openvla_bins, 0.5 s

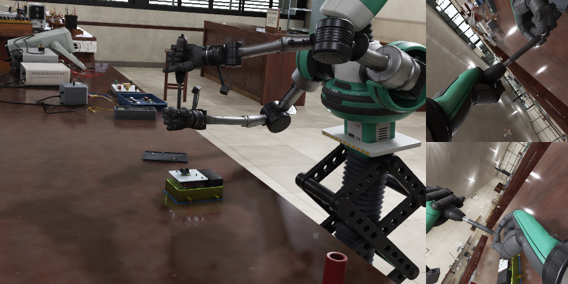R -106 -90 1662, 22 3 -98, -98 -2 -22, 0, tips 18 41 106, 19 53 108, 7 45 64, -10 42 57, -22 41 52. L -155 -232 1607, -96 10 -27, 28 13 -95, 0, tips 35 -64 103, 20 -40 66, 5 -38 66, -9 -34 61, -22 -33 59. Base. Camera 540, 8 -96 -26

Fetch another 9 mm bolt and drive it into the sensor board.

129 126 127 129 124 126 0 128 128 128 128 128 128 128 128 128 128 128 128 128 128 128 128 128 129 128 128 128 0 128 128 128 128 128 128 128 128 128 128 128 128 128 128 128 128 128 128
